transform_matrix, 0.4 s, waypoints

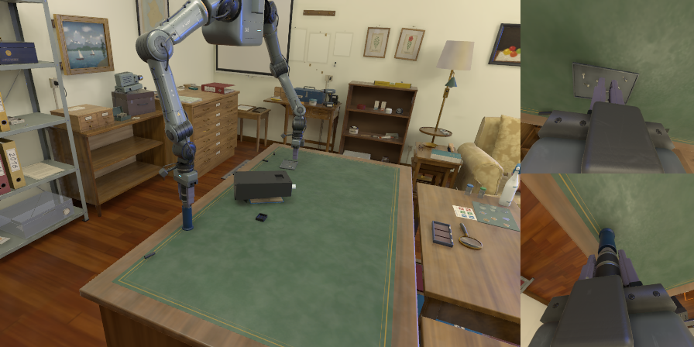R 52 -508 137, 0 0 -100, 94 -34 0, 40. L 236 383 62, 0 0 -100, 14 -99 0, 10. Base. Camera 742 -1447 750, -34 85 -40, 92 39 5
right matrix: 0.339 0.941 0.002 0.052 0.941 -0.339 -0.002 -0.508 -0.002 0.002 -1.000 0.137; gripper: 0.040
left matrix: 0.991 0.136 -0.001 0.236 0.136 -0.991 -0.003 0.383 -0.002 0.003 -1.000 0.062; gripper: 0.010
base: 0.000 0.000 0.000

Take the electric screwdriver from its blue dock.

right matrix: 0.347 0.938 0.003 0.052 0.938 -0.347 -0.003 -0.508 -0.002 0.003 -1.000 0.145; gripper: 0.027
left matrix: 0.991 0.136 0.013 0.237 0.136 -0.991 -0.006 0.382 0.012 0.008 -1.000 0.062
base: 0.000 -0.001 0.000
